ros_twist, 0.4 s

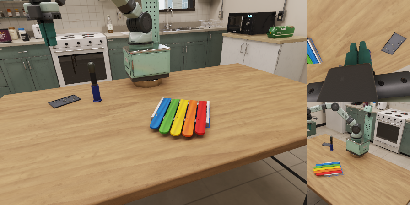R 403 -461 351, 0 0 -100, -49 -87 0, 6. Camera 1168 -337 431, -86 28 -43, 32 95 -4

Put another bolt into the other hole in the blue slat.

twist: {linear: {x: 0.110, y: 0.160, z: 0.001}, angular: {x: 0.25, y: 0.55, z: 0.23}}
gripper: {position: 0.000}
